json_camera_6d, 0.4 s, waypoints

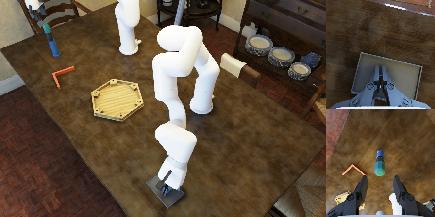R -701 -539 1489, -1 64 77, 20 -75 63, 56. L 15 336 1089, -28 85 45, -80 -47 38, 6. Camera 1084, 0 -64 -77
{"right": {"position": [-0.701, -0.539, 1.489], "rotation": [-0.979, -0.160, 0.125, 0.203, -0.750, 0.630], "gripper": 0.056}, "left": {"position": [0.015, 0.336, 1.089], "rotation": [-0.536, 0.252, -0.806, -0.797, -0.465, 0.385], "gripper": 0.006}}

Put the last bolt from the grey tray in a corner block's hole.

{"right": {"position": [-0.701, -0.540, 1.489], "rotation": [-0.979, -0.160, 0.125, 0.203, -0.750, 0.630], "gripper": 0.056}, "left": {"position": [0.015, 0.330, 1.083], "rotation": [-0.594, 0.216, -0.775, -0.744, -0.515, 0.426], "gripper": 0.000}}
